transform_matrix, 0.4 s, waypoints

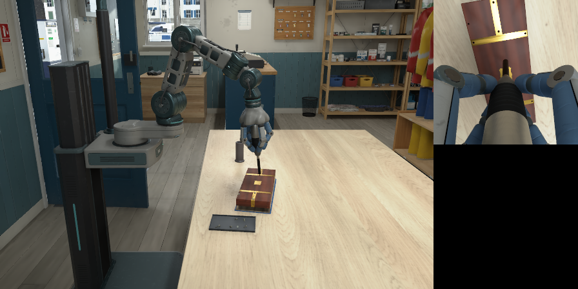R 571 -139 941, 10 -1 -100, 40 -91 5, 24, tips 0 -27 155, 28 0 156, 0 17 156, -15 0 156. Base. Camera 431 -1495 1374, -1 95 -30, 100 1 -1
matrix: 0.910 0.402 0.099 0.571 0.405 -0.914 -0.014 -0.139 0.085 0.053 -0.995 0.941; gripper: 0.024; thumb: 0.000 -0.027 0.155; index: 0.028 0.000 0.156; middle: 0.000 0.017 0.156; ring: -0.015 0.000 0.156
base: 0.000 0.000 0.000

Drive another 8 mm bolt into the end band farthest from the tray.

matrix: 0.896 0.444 -0.014 0.600 0.443 -0.895 -0.054 -0.088 -0.037 0.042 -0.998 0.942; gripper: 0.010; thumb: 0.001 0.001 0.139; index: -0.014 -0.011 0.128; middle: 0.005 -0.013 0.135; ring: 0.014 -0.011 0.135
